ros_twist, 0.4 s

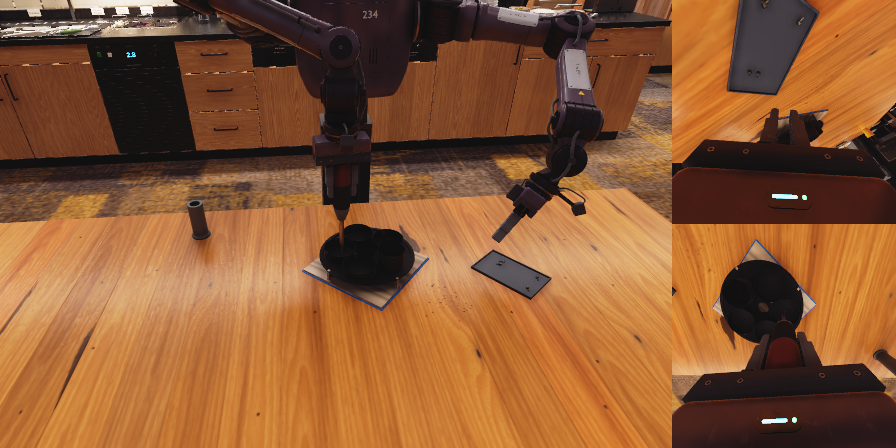R 438 -60 964, -1 0 -100, 11 -99 0, 37. L 480 289 852, 12 -58 -81, 79 -44 43, 15. Base. Camera 1251 -133 1420, -83 6 -55, 8 100 -1

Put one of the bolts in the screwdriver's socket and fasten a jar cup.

right_twist: {linear: {x: 0.000, y: 0.000, z: 0.000}, angular: {x: 0.00, y: 0.00, z: 0.00}}
right_gripper: {position: 0.027}
left_twist: {linear: {x: 0.043, y: 0.052, z: -0.009}, angular: {x: 0.23, y: 0.73, z: 1.12}}
left_gripper: {position: 0.015}
cmd_vel: {linear: {x: 0.000, y: 0.000}, angular: {z: 0.000}}
